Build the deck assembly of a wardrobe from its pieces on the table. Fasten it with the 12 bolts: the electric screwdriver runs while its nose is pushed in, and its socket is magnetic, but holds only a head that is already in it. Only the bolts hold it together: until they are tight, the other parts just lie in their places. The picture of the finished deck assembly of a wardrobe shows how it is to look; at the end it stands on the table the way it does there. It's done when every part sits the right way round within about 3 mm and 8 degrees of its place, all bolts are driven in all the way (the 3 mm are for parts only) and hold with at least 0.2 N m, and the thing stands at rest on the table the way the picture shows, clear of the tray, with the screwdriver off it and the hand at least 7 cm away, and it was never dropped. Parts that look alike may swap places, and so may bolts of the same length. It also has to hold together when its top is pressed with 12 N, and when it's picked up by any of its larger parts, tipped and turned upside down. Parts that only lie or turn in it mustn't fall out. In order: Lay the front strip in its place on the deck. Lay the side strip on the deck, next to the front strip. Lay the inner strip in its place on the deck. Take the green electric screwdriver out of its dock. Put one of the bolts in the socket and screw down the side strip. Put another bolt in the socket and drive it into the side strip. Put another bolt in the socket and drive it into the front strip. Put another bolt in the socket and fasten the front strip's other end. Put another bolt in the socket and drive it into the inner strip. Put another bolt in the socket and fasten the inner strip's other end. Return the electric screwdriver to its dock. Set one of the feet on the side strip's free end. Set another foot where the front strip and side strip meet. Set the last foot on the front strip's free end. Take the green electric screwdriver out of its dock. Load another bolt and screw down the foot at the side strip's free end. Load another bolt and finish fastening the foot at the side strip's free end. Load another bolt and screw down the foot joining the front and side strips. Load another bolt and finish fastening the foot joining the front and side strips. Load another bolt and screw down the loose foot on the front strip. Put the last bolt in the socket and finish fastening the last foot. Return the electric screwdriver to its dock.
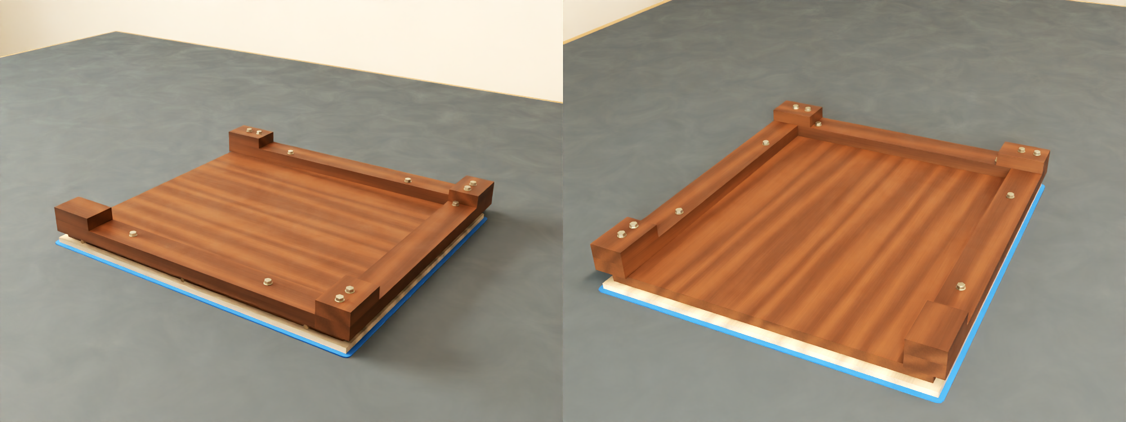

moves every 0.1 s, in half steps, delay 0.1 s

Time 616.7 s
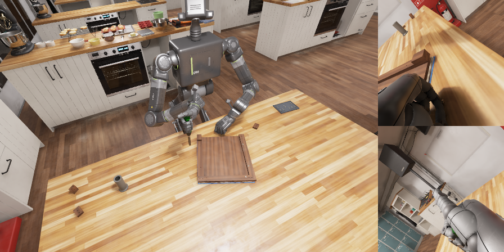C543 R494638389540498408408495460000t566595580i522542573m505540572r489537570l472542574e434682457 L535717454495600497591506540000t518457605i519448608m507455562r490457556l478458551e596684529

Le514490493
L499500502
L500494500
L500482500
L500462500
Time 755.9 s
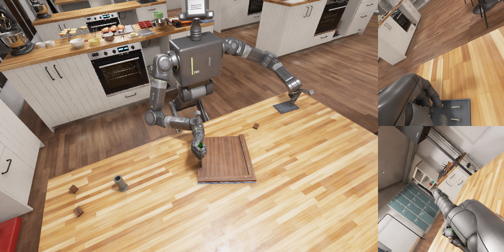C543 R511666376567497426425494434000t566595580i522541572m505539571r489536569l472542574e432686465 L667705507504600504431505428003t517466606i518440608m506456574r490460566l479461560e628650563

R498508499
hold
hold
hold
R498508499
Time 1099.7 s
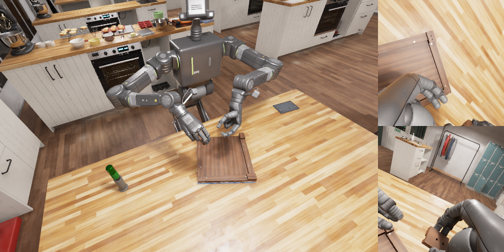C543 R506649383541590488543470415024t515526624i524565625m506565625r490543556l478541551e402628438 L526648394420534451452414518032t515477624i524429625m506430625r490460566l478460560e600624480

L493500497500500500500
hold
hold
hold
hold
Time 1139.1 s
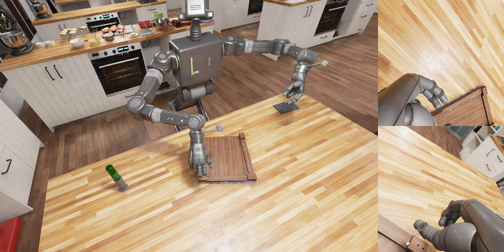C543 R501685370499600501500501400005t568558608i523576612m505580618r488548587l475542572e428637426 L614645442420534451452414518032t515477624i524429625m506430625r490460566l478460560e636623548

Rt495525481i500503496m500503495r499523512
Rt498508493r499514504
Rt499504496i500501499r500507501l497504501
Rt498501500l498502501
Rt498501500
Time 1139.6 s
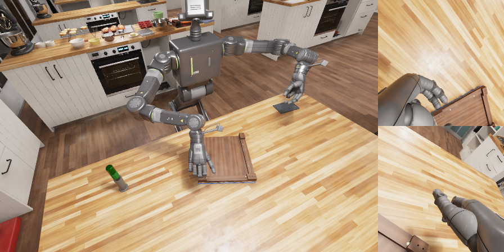C543 R501685370499600501500501400000t566596579i523580605m505584611r487578605l469568590e428637426 L613645442420534451452414518032t515477624i524429625m506430625r490460566l478460560e636623548

Rt499500501
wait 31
Re505522504
Re510544511
R499498502e515560516
Re520560518
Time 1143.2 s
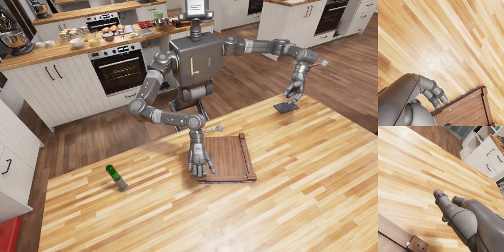C543 R501685370499600501500501400000t564596580i523581605m505584611r487578606l468569591e428641427 L614645442420534451452414518032t515477624i524429625m506430625r490460566l478460560e636623548

Re522560519
Re526558521
Re529558522
Re535558525
Re538556526
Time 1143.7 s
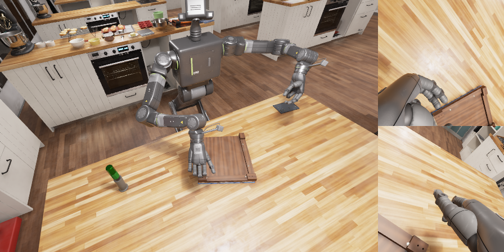C543 R501685370500600501500501400000t564596580i523581605m505584611r487578606l468569591e434655432 L614645442420534451452414518032t515477624i524429625m506430625r490460566l478460560e636623548

Re542554528
Re547550528
Re550548530
Re554544531
R500496500499500497500e546534525
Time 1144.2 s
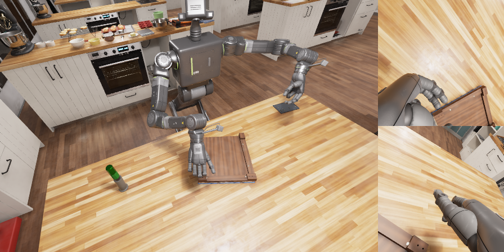C543 R501685370500600501500501400000t564596580i523581605m505584611r487578606l468569591e444668439 L614645442420534451452414518032t515477624i524429625m506430625r490460566l478460560e636623548

R502492501498498495500
R506484501495494487500e496506505
R514474502494490475500
R517466501494488466500
R522462501493488462500
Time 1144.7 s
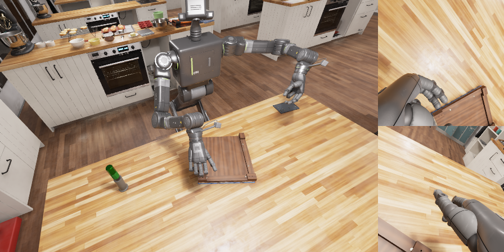C543 R504682370511599499504498400000t564596580i523581605m505584611r487578606l468569591e448673443 L614645442420534451452414518032t515477624i524429625m506430625r490460566l478460560e636623548

R522458501492488461500
R523458502492486461500
R525458503492486459500
R523458502492486459500
R519458502492488459500
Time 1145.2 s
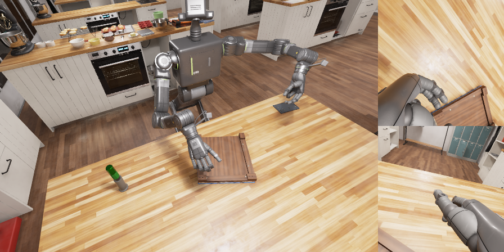C543 R511672370542591496513489402000t564596580i523581605m505584611r487578606l468569591e446676446 L614645442420534451452414518032t515477624i524429625m506430625r490460566l478460560e636623548

R510456502490488460500
R505456503490490460500
R500454504488492459500
R498454504489492457500
R496454505489492457500
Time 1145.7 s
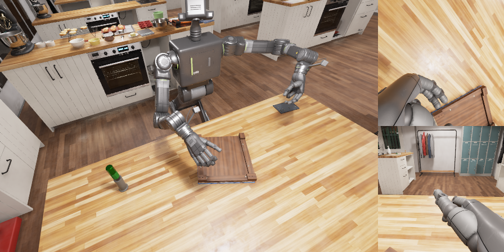C543 R514661370569572493516475404000t564596580i523581605m505584611r487578606l468569591e445680450 L614645442420534451452414518032t515477624i524429625m506430625r490460566l478460560e636623548

R497456505491492458500
R499456506490492460500
R500456504488492459500
R497458505487492461500
R489466504489498462500
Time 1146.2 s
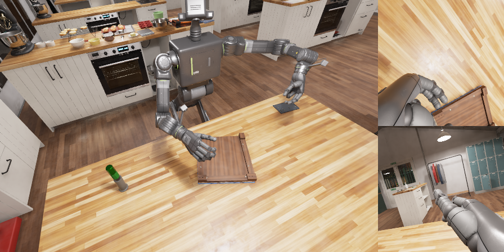C543 R515649371589544493512461409000t564596580i523581605m505584611r487578606l468569591e446684456 L614645442420534451452414518032t515477624i524429625m506430625r490460566l478460560e636623548

R476478504489508466500
R463490505487520472500
R449500505487528476500e497532560
R443506505488534479500e476528562
R441508504489536480500e466522559
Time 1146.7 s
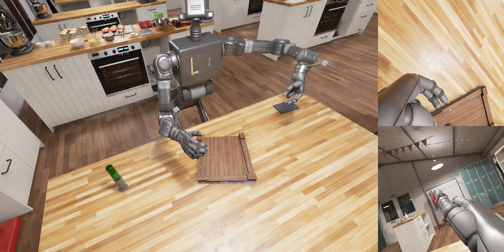C543 R508645371595520478491451413000t564596580i523581605m505584611r487578606l468569591e449689465 L614645442420534451452414518032t515477624i524429625m506430625r490460566l478460560e636623548

R443508505488536479500e494524561
R444508507488534479500
R444508507488536479500
R445508505489536480500
R446510504489536480500
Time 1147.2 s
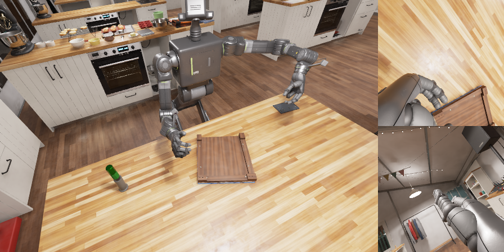C543 R494647372586501449458447426000t564596580i523581605m505584611r487578606l468569591e448695480 L614645442420534451452414518032t515477624i524429625m506430625r490460566l478460560e636623548

R444512503489536480500
R445510501487536481500
R445508501487536481500
R442506502489536480500
R437508502492536479500e509502515
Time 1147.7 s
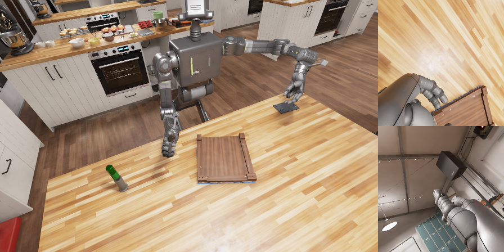C543 R480648372566483427431450448000t564596580i523581605m505584611r487578606l468569591e448697488 L613645442420534451452414518032t515477624i524429625m506430625r490460566l478460560e636623548

R432514504494536480500
R423520509500536480500
R413526513507534481500
R405528516512534479500e539502531
R400530516514536480500e510502522
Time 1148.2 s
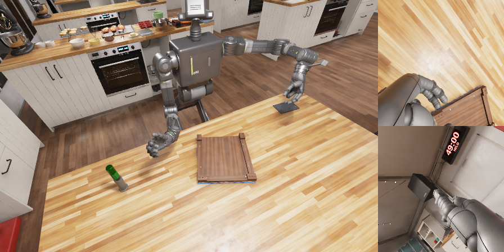C543 R461653373539474412412463472000t564596580i523581605m505584611r487578606l468569591e454698494 L614645442420534451452414518032t515477624i524429625m506430625r490460566l478460560e636623548

R399532513514536480500e487502514
R398534511515536481500e471500506
R398534511514534480500e456498500
R396534512516534479500e445496495
R395534513516536479500e436496490
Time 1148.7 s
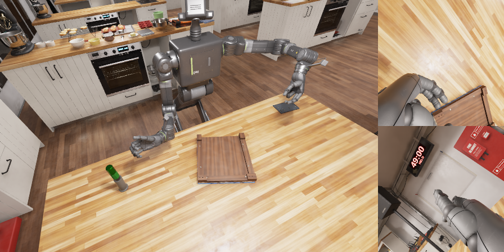C543 R436661376508481402402480496000t564596580i523581605m505584611r487578606l468569591e450698497 L613645442420534451452414518032t515477624i524429625m506430625r490460566l478460560e636623548

R393530512515536481500e431492484
R395530513515536481500e440490481
R396528512515534481500e459490479
R401524510514532480500
R413522506512528483500e494496475
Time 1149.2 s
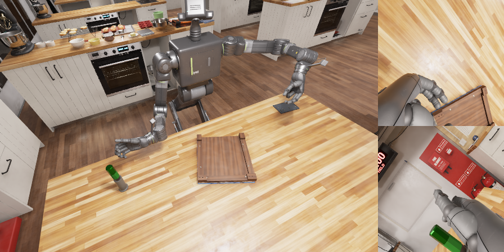C543 R410669379478494403403495522000t564596580i523581605m505584611r487578606l468569591e436696494 L613645442420534451452414518032t515477624i524429625m506430625r490460566l478460560e636623548

R437518504510522487500
R461510504506514492500
R481504502
hold
R498500499500502500500
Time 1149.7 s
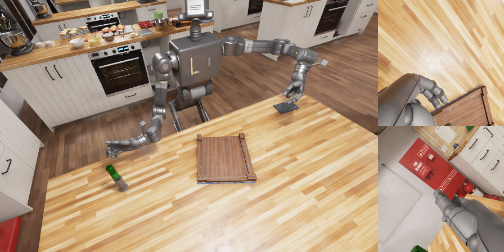C543 R398672381466501406406502535000t564596580i523581605m505584611r487578606l468569591e435695490 L613645442420534451452414518032t515477624i524429625m506430625r490460566l478460560e636623548

hold
hold
R500498500
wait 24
R492500494
R481500485503498499500
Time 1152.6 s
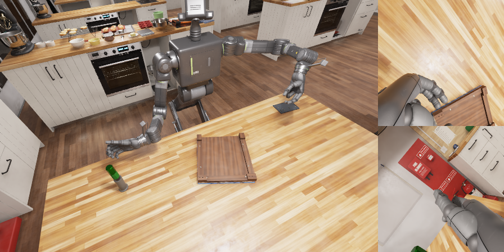C543 R398672381465501406406502535000t564596580i523581605m505584611r487578606l468569591e436695490 L613645442420534451452414518032t515477624i524429625m506430625r490460566l478460560e636623548

R463498465
R447498447
R447500434
R456502427
R482500428
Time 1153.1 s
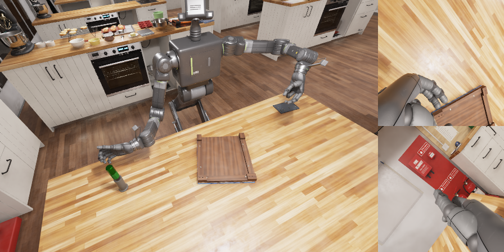C543 R389672372466502406406502534000t564596580i523581605m505584611r487578606l468569591e432693482 L613645442420534451452414518032t515477624i524429625m506430625r490460566l478460560e636623548

R506498434
R526498444
R537500453e518484456
R539500463
R536498470
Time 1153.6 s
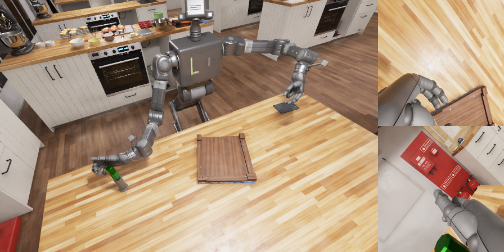C543 R391672356465503406406502535000t564596580i523581605m505584611r487578606l468569591e434688468 L613645442420534451452414518032t515477624i524429625m506430625r490460566l478460560e636623548

R525498479
R517498486
R508498493
hold
hold
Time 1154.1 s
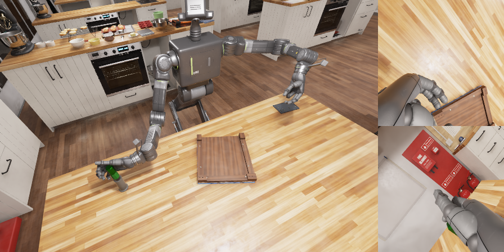C543 R397672351465503406406502535000t564596580i523581605m505584611r487578606l468569591e437686463 L613645442420534451452414518032t515477624i524429625m506430625r490460566l478460560e636623548

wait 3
Ri500492497m500491496r500492496l501494497
Ri500487493m500485492r500486492l502489493
Ri500487493m500486492r500487492
Ri499489492m500487491r501488491l501491492
Ri499490491m500489490r501490490l500501501
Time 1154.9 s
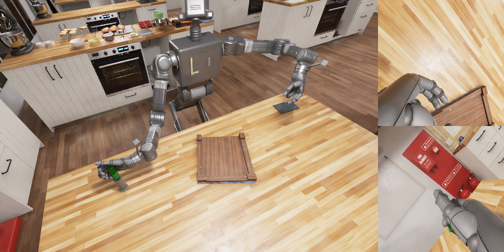C543 R397672351466503406406501534000t564596580i523568598m505570603r487565598l470559585e437686463 L613645442420534451452414518032t515477624i524429625m506430625r490460566l478460560e636623548

Ri500492490m500490489r501491490
Ri500493490m500492489r500493489
Ri500494490m500494489r500494489
Ri500494490m500494488r500494489
Ri500494489m500493488r500500501
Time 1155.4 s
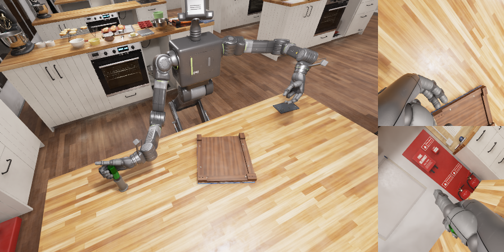C543 R397672351466503406406501534000t564596580i522555582m505556586r488552582l470560586e437686463 L613645442420534451452414518032t515477624i524429625m506430625r490460566l478460560e636623548

Ri500495491m500493488
Ri501500500m500499499r500500499l500498498
R501500503i500500499m500500499r500500499
Ri500500499m500500499l500498498
Ri499500499m500500499r500499499l500498498
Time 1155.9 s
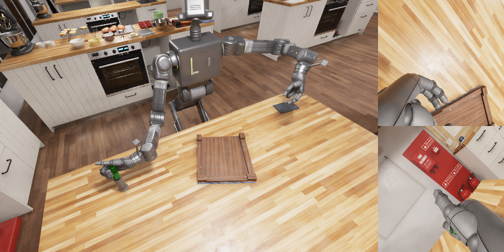C543 R397672351466503406406501534000t565596580i523551578m505551579r488552581l470559585e437686463 L613645442420534451452414518032t515477624i524429625m506430625r490460566l478460560e636623548

Ri500500499l500498498
Rl500498498
Ri500499498m500499498r500499498l500498498
hold
hold
hold
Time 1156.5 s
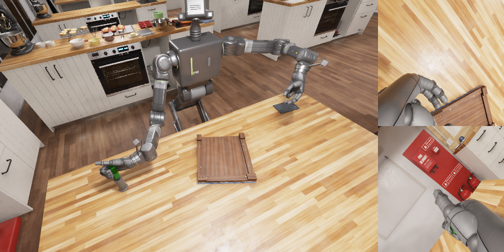C543 R397672351466503406406501534000t565596580i522550577m505550579r488551580l470556582e437686463 L613645442420534451452414518032t515477624i524429625m506430625r490460566l478460560e636623548

hold
R501496503r500499498l500498498
R501492503m500500498
R499478502i500499497m500499497l500499499
R497458501r500499498l500499499
R496432500500502500500r500499498
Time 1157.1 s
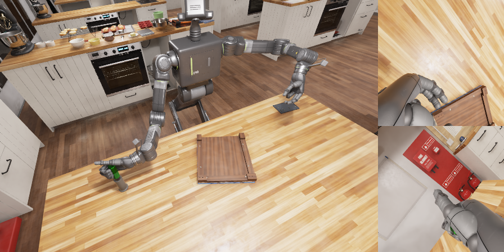C543 R396671351466502406406501534000t565596580i522550577m505550578r488550579l470555581e437686463 L613645442420534451452414518032t515477624i524429625m506430625r490460566l478460560e636623548

R492412498499502502500i500499497m500499497r500499498
R491402496r500499498
R489400495501500503500r500499498e487478470
R490414498m500499497r500499498
R492436498501500503500r500499498l500499499
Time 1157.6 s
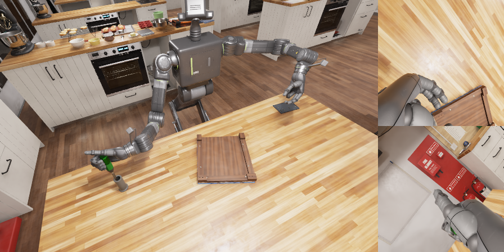C543 R395650350465502406406500535000t565596580i522549576m505548577r488548578l470555580e437683457 L613645442420534451452414518032t515477624i524429625m506430625r490460566l478460560e636623548

R496464500r500499498
R497482501i500499497r500499498
Rm500499497
Rr500499498l501499499
hold
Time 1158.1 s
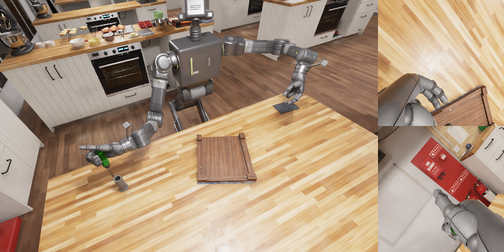C543 R394644350465501406406499535000t565596580i522548576m505547577r488547577l470554580e435681454 L613645442420534451452414518032t515477624i524429625m506430625r490460566l478460560e636623548

Rr500499498
Rm500500497l500499499
Rr500499498
hold
Rl500499499
R499496502r500499497
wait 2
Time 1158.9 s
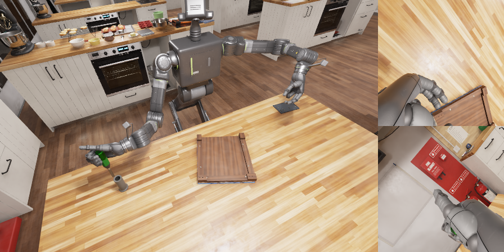C543 R394644350465501406406499535000t565595580i522548576m505547576r488546577l470552579e435681454 L613645442420534451452414518032t515477624i524429625m506430625r490460566l478460560e636623548

Rm500500497l500499499
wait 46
Lt500503501i499496501m500503499
Lt500513502i497485502m499516488
Lt500525501i495476501m499524471
Lt501530498i494474498m500523460
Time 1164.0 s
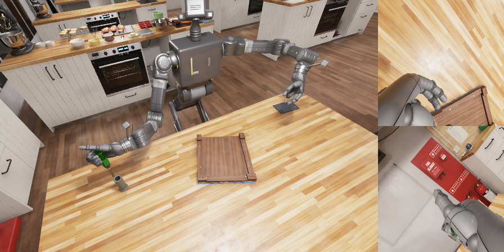C543 R394644350465501406406499535000t565595580i522547576m505547576r488545576l470552578e435681454 L613645442420534451452414518036t515481625i523424627m506435622r490460566l478460560e636623548

Lt501524497i494479496m501509465
Lm501503482
Lt500505499m501502492
Lm500501495
hold
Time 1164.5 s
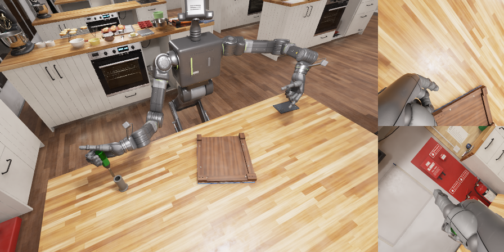C543 R394644350465501406406499535000t565595580i522547576m505547576r488545576l470552578e435681454 L613645442420534451452414518072t515512623i516394624m506457579r490460566l478460560e636623548

hold
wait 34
Lt500497501i500509502
L505502504498498504500t500492502i500514502
L511506505498494510500t500489501i500517497
L521516507495488520500t499489501i499513493
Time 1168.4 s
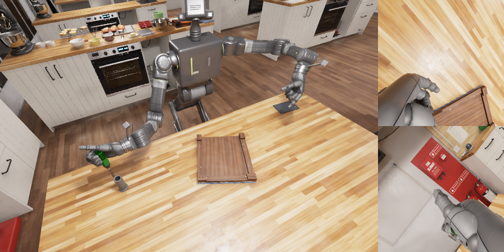C543 R394644350465501406406499535000t565595580i522547576m505547576r488545576l470552578e435681454 L613645442420534451453414518065t515510624i516402625m506457575r490460566l478460560e636623548

L528522511494484528500t500490498i500511485
L537528515494482532500t500491493i501511485
L540530514492480536500t500489487i501510490
L540532514490480535500t500489484i501510496
L538532513490480535500t501489488i501510500
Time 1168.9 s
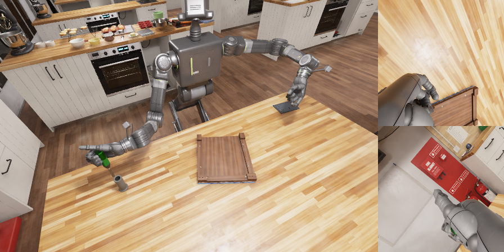C543 R394644350465501406406499535000t565595580i522547576m505547576r488545576l470552578e435681454 L621650444421514440471406517036t516492619i516424608m506457575r490460566l478460560e635626555

L540532514492480536500t501488493i501512500
L537532515492480536500t501489498i501510500
L538532513492480536500t501489499i501506500
L536532512492480536500i500503500
L536534512492480536500t501494500
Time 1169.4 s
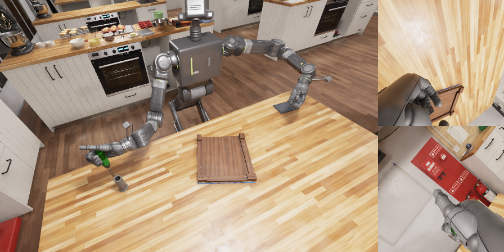C543 R394644350465501406406499535000t565595580i522547576m505547576r488545576l470552578e435681454 L630657446432487428496402521012t517474607i518438608m506457574r490460566l478460560e634629560

L536532512492478536500t500499500i500502499
L536532512492480536500t500502499i501505498m500500499r500500499l501500499
L535532514492480536500t500498498i501507497m500500497r500500497l501500497
L534532513490480535500t501495497i502508496m500500497
L534530511490480535500t501494498m500500497r500500497
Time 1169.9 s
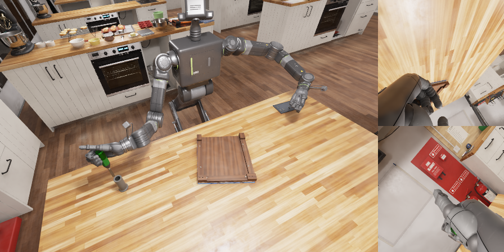C543 R394644350465501406406499535000t565595580i522547576m505547576r488545576l470552578e435681454 L640665448453465419521407528006t517470606i519443607m506457573r490460565l479460559e633635562

L535530510492480536500t500500501i499495502m500500502r500500502l500500502e493526497
L535530510492478536500t499500502r500500502l500500502
L533526509493476534500
L530520507496476533500t500500501r500500502l500500501
L523506502499474530500
